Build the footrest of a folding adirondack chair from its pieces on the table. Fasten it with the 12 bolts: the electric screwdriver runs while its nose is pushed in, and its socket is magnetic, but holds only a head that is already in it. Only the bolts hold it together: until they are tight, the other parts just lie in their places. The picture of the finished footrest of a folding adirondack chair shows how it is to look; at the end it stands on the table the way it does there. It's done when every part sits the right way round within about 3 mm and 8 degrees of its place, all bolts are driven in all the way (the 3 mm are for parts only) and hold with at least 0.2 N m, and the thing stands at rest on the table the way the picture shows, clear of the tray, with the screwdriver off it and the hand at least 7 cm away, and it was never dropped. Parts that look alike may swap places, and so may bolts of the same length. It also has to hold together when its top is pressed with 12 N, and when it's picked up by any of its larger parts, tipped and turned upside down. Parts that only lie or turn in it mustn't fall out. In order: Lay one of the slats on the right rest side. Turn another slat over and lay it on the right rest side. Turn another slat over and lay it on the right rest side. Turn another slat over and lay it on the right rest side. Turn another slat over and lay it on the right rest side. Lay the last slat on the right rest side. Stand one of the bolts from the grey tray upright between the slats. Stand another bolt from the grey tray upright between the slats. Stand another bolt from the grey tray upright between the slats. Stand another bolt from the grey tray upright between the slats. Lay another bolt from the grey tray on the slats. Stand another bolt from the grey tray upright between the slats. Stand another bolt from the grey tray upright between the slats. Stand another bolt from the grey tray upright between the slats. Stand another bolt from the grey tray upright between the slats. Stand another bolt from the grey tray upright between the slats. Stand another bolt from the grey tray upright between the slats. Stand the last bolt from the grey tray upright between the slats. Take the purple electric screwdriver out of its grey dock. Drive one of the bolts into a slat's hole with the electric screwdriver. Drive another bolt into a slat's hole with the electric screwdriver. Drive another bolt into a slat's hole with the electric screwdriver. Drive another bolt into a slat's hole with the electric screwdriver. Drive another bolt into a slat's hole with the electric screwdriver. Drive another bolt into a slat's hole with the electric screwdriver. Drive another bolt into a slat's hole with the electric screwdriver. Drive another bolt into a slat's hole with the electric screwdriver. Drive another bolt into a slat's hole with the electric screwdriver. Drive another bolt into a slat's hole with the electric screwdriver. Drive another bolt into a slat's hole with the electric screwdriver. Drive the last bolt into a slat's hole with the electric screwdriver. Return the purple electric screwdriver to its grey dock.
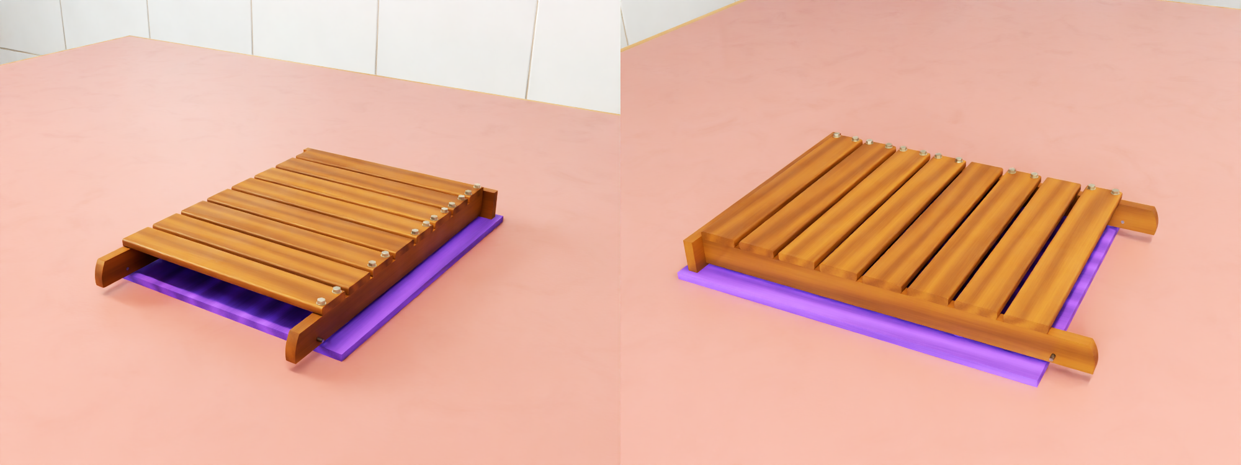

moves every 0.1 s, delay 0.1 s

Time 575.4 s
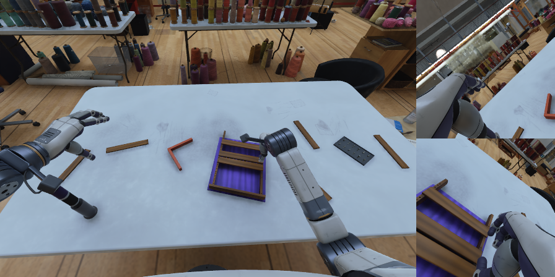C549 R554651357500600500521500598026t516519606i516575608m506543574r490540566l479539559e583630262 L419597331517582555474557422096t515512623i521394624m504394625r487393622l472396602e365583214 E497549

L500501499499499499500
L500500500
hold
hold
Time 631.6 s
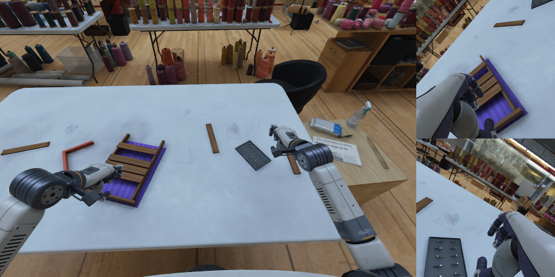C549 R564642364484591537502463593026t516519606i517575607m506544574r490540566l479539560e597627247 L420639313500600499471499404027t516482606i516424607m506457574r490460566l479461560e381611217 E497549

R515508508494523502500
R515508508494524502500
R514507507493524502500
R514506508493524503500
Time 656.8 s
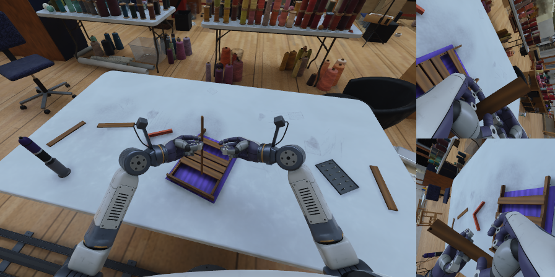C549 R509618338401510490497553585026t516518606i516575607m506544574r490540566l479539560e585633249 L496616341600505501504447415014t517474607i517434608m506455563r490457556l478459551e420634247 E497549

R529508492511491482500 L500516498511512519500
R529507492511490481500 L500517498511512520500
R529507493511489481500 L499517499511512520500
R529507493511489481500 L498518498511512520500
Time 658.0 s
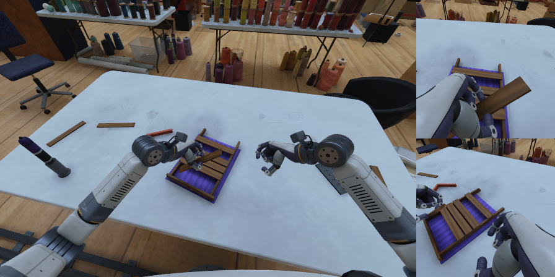C549 R545631328447582479485515598026t516518606i516575607m506544574r490540566l479539560e617611246 L494640337557579480484487402014t517474607i517434608m506455563r490457556l478459551e408624264 E497549

R527510489510490481500 L502519496511512520500
R527510489511489481500 L502519496511512520500
R528511489511489481500 L502518496511512519500
R527510490511490482500 L502518496511511519500
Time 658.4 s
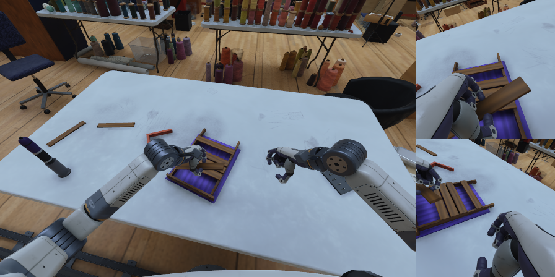C549 R555635324469594485475507597026t516518606i516575607m506544574r490540566l479539560e623605242 L494648336534593485472495404014t517474607i517434608m506455563r490457556l478459551e408623267 E497549

R525510490510492483500 L502518497510511518500
R522509491508493485500 L501517497509510516500
R517507493506494488500 L501513498507508513500
R512505495505495492500 L501509498506506510500
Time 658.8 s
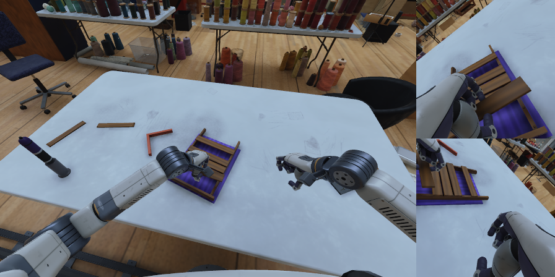C549 R567639321494600496464501593026t516518606i516575607m506544574r490540566l479539560e629596235 L493655335508600495458499409014t517474607i517434608m506455563r490457556l478459551e410622271 E497549

R508503497504497494500 L502506498504504507500
R505502498502498496500 L501505498502502504500
R503501499501499498500 L500503499501501503500
R502501499500499499500
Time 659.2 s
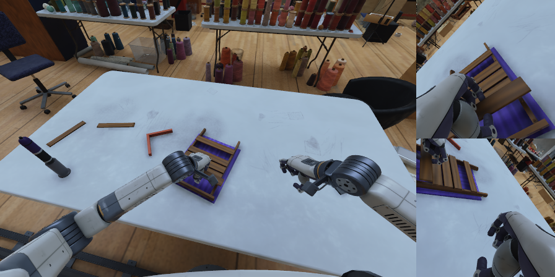C549 R569640320500600500461500592026t516518606i516575607m506544574r490540566l479539560e630594233 L494657335501600499454499411014t517474607i517434608m506455563r490457556l478459551e411622271 E497549

L500500500
hold
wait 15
L499501501
L494503504499500498500
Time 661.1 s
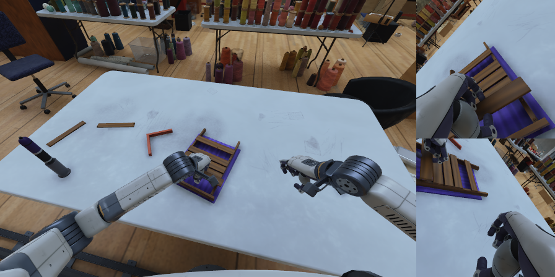C549 R570640320500600500461500592026t516518606i516575607m506544574r490540566l479539560e630593233 L494658335500600499454499411014t517474607i517434608m506455563r490457556l478459551e411622271 E497549

L490506508499500497500
L489508508498500496500t500491495
L492509506
L495510503
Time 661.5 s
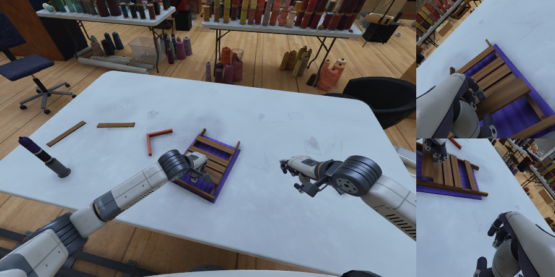C549 R570640320500600500461500592026t516518606i516575607m506544574r490540566l479539560e631593233 L490660337504600497454499411014t517473607i517434608m506455563r490457556l478459551e408621270 E497549

L498510501500500499500e497499498
L500508500
L500504500
L500502500
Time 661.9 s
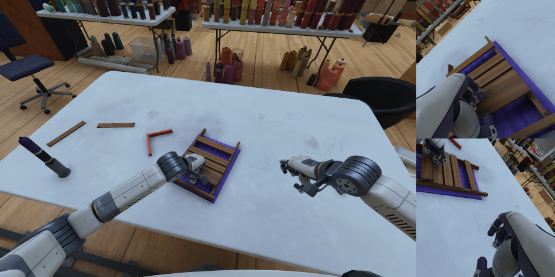C549 R570640320500600500461500592026t516518606i516575607m506544574r490540566l479539560e630593233 L490664338505600497454500411014t517473607i517434608m506455563r490457556l478459551e408621270 E497549

hold
hold
L500500500
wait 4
Lt500493497i501507498
Lt500495497i501505499
Lt500496497i500504499
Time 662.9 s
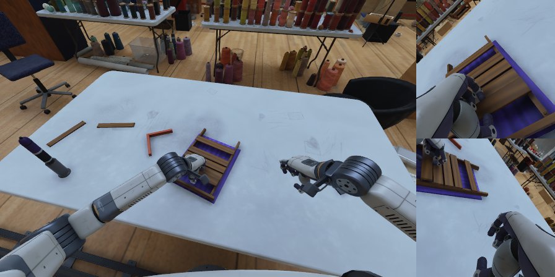C549 R570640320500600500461500592026t516518606i516575607m506544574r490540566l479539560e630593233 L490664338505600497454500411014t517473607i517434608m506455563r490457556l478459551e408622270 E497549

Lt500497498i500503499r500500501
Lt500498499i500503499
Lt500500501i500501500r500500499
Lt500502501i500499500r500500499
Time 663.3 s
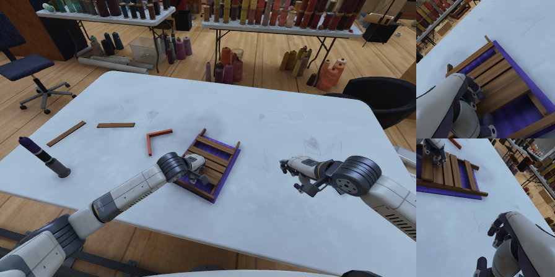C549 R570640320500600500461500592026t516518606i516575607m506544574r490540566l479539560e630593233 L489664338505600497454500411015t517473606i517432609m506455563r490457556l478459551e408622270 E497549

Lt500504500i500497500
Lt500506500i500494499m500500501r500500501l500500501
Lt500504499i500496499m500501505r500500503l500501503
Lm500500506r500501503
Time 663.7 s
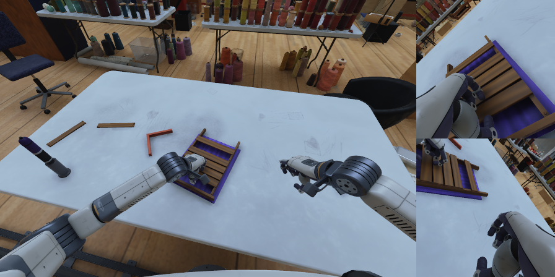C549 R570640320500600500461500592026t516518606i516575607m506544574r490540566l479539560e630593233 L489664338505600497454500411022t517479607i517428608m506455563r490457556l478459551e408622270 E497549

Lm500500506r500502506l501502505
Lt500499500m500500506r500500504l500501504
Lm500501505r500500504
Lr500500502l500500502
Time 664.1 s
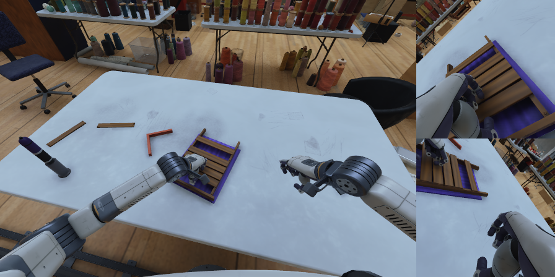C549 R570640320500600500461500592026t516518606i516575607m506544574r490540566l479539560e630593233 L489664338505600497454500411023t517479606i517427608m506456572r490459562l478461557e408622270 E497549

Lr500500502
Lm500500501r500500502l501500502
hold
Lr500501501
hold
Lr500501501
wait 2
L499499499500500501500t499508503i499493502
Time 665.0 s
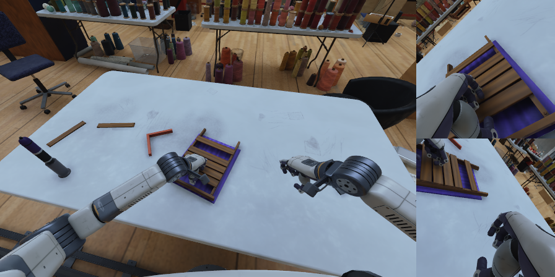C549 R570640320500600500461500592026t516518606i516575607m506544574r490540566l479539560e630593233 L490664338505600497454500411022t517478606i517427608m506456574r490460566l479461559e408622270 E497549

L494494497498500503500
L490490496497500506500i499494502
L489490497497500506500t499506506i499494507
L491494497498501505500t499504505
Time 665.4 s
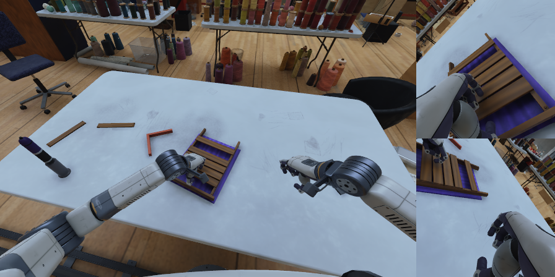C549 R570640320500600500461500592026t516518606i516575607m506544574r490540566l479539560e630593233 L487661337500600495454495411033t516486609i516420610m506456574r490460566l479461559e407620271 E497549

L494499498
L498503498t500502502
L500504498
L500503498t500501501
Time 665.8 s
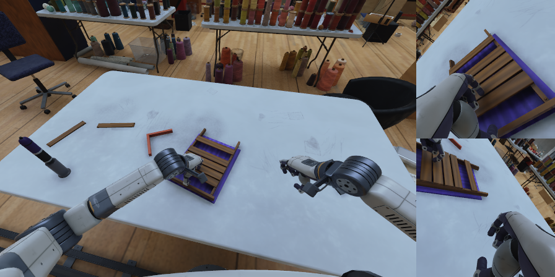C549 R570640320500600500461500592026t516518606i516575607m506544574r490540566l479539560e630593233 L485661336497600493454493412040t515491615i515416616m506456574r490460566l479461559e406620271 E497549

L499501497
L498501496
L498501496
hold
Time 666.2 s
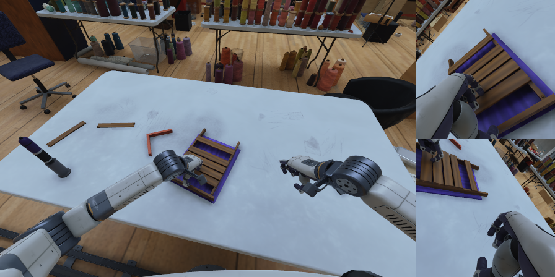C549 R570640320500600500461500592026t516518606i516575607m506544574r490540566l479539560e630593233 L484661334497600493454493412040t515491615i515416616m506456574r490460566l479461559e405620270 E497549

L499500498
L499500499
L499501499
hold
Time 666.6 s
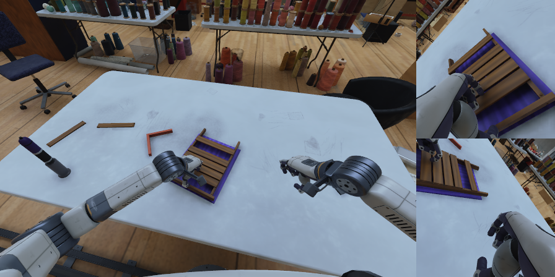C549 R570640320500600500461500592026t516518606i516575607m506544574r490540566l479539560e630593233 L484661334497600493454493412040t515491615i515415616m506456574r490460566l479461559e405620270 E497549

L500500500
L500499501
L501495502
L499491505t500496494
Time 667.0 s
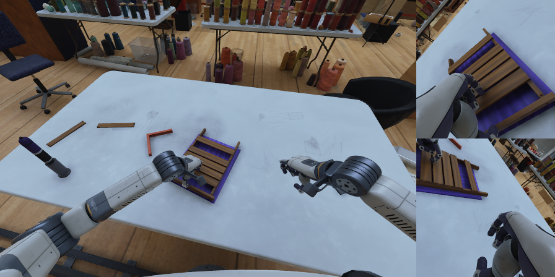C549 R570640320500600500461500592026t516518606i516575607m506544574r490540566l479539560e630593233 L484661334497600493454493412040t515491615i515415616m506456574r490460566l479461559e405620270 E497549

L495487512501500499500t500497500i500503500r500500499
L490485522502500499500t500494500i500507499m500500497r500500497l500500498
L484483533503500499500t501491501i501511497
L481483539503499498500t501489498i502512496m500500497r500500497l501500497
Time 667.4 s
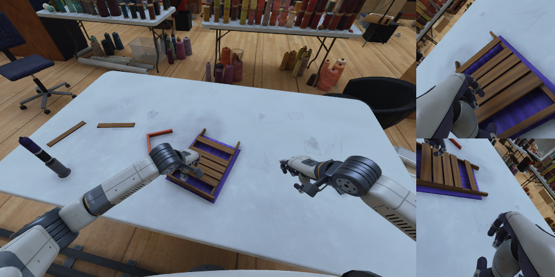C549 R570640320500600500461500592026t516518606i516575607m506544574r490540566l479539560e630593233 L482656340498600495454494412032t515486614i515421616m506456573r490460564l479461558e404618272 E497549

L482486535503500498500m500500497r500500497
L486489526t500496498i500503499m500500497r500500497l501500498
L491493516502500499500t499509499i498490500m500501500r500500499l500500499
L494495511t500505495i499494495m500500505r500499504l500500504
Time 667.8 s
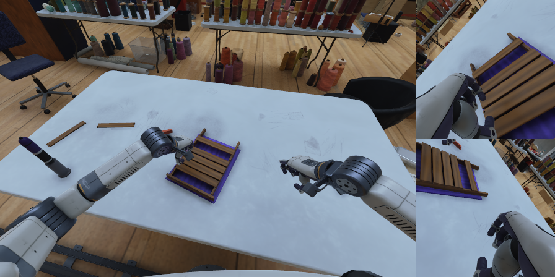C549 R570640320500600500461500592026t516518606i516575607m506544574r490540566l479539560e630593233 L475651353500600499454499411021t516478612i516428613m506457569r490460561l479461555e402613277 E497549

L496498506
L497499504t501500496
Lr500500502l500500501
hold
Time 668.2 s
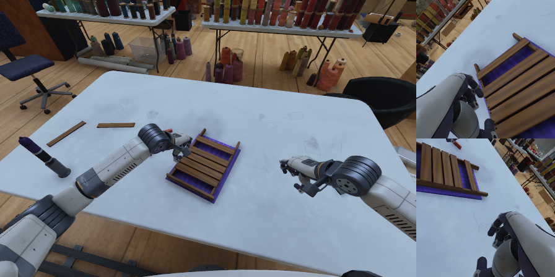C549 R570640320500600500461500592026t516518606i516575607m506544574r490540566l479539560e630593233 L474650355500600499454499411027t516482607i516424608m506456574r490459565l479461559e402612278 E497549

hold
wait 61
B501500499
B501503491
B502509478
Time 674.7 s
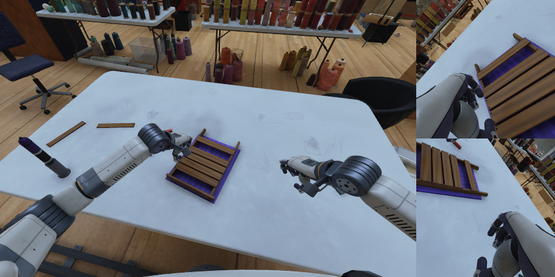C550 R570641320500600500461500592026t516518606i516575607m506544574r490540566l479539560e630593233 L474650355500600499454499411027t516482607i516424607m506456574r490459566l479461559e401612278 E497549

B504516463
B505521450
B506526440
B505530432
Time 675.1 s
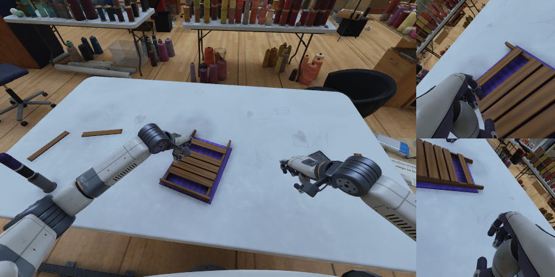C549 R570640320500600500461500592026t516518606i516575607m506544574r490540566l479539560e631593236 L474650355500600499454499411027t516482607i516424607m506456574r490459566l479461559e402612276 E497549

B503533426
B502533425
L500499499 B501532427
B499529432
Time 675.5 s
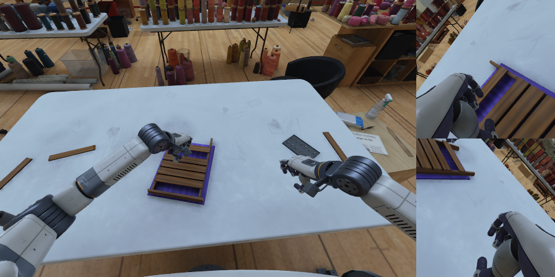C549 R570640320500600500461500592026t516518606i516575607m506544574r490540566l479539560e632593237 L474650355500600499454499411027t516482607i516424607m506456574r490459566l479461559e402612276 E497549

B497526440
B496521450
B497516462
B498509477
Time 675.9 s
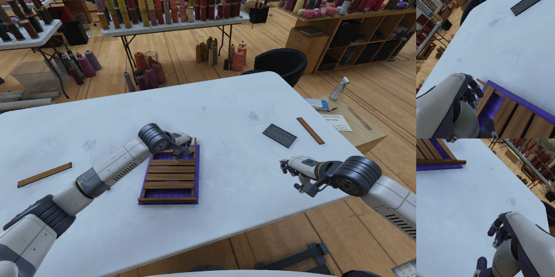C549 R570640320500600500461500592026t516518606i516575607m506544574r490540566l479539560e631593235 L474650355500600499454499411027t516482607i516424607m506456574r490459566l479461559e402612277 E497549

B499504490
hold
hold
hold
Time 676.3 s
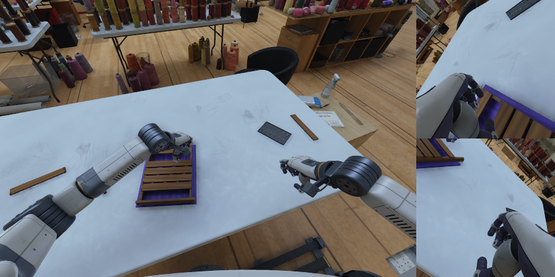C549 R570641320500600500461500592026t516518606i516575607m506544574r490540566l479539560e630593233 L474650355500600499454499411027t516482607i516424607m506456574r490459566l479461559e402612278 E497549

hold
hold
hold
hold
hold
